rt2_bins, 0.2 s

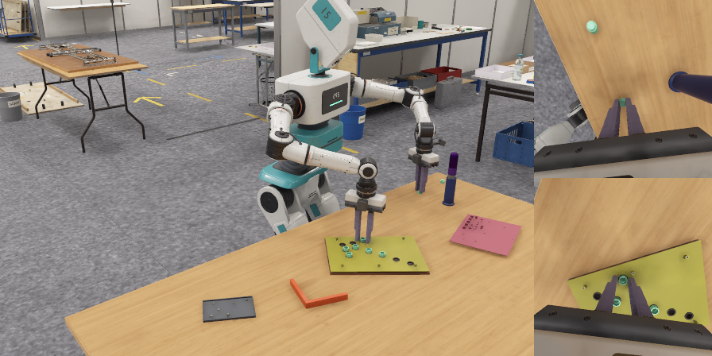R 488 -371 28, 0 -2 -100, 98 18 -1, 26. L 476 161 22, 0 0 -100, 91 -42 0, 14. Base. Camera 1215 -1841 925, -57 73 -38, 79 61 -2

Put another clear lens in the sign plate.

0 128 129 136 129 128 128 189 128 128 136 128 128 128 255 128 128 128
